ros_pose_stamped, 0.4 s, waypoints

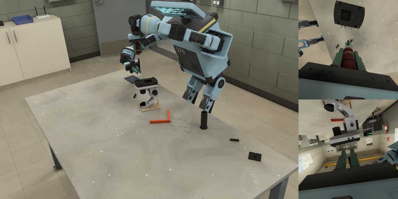R 476 -83 219, 3 98 -20, -100 3 -2, 14. L 479 -54 381, 0 -1 -100, 93 -37 0, 31. Base. Camera 1374 1518 983, -46 -75 -48, -83 55 -6
right_pose: {position: {x: 0.4755, y: -0.0834, z: 0.2193}, orientation: {x: -0.544, y: 0.553, z: 0.435, w: 0.456}}
right_gripper: {position: 0.0136}
left_pose: {position: {x: 0.4791, y: -0.0542, z: 0.3806}, orientation: {x: 0.828, y: 0.560, z: -0.002, w: 0.003}}
left_gripper: {position: 0.0312}
base: {forward: 0.0000, left: 0.0000, turn_left: 0.000}

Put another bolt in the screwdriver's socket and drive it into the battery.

right_pose: {position: {x: 0.4814, y: -0.1026, z: 0.1844}, orientation: {x: -0.667, y: 0.555, z: 0.307, w: 0.391}}
right_gripper: {position: 0.0536}
left_pose: {position: {x: 0.5018, y: -0.0284, z: 0.3878}, orientation: {x: 0.920, y: 0.392, z: -0.001, w: 0.000}}
left_gripper: {position: 0.0212}
base: {forward: 0.0000, left: 0.0001, turn_left: 0.000}
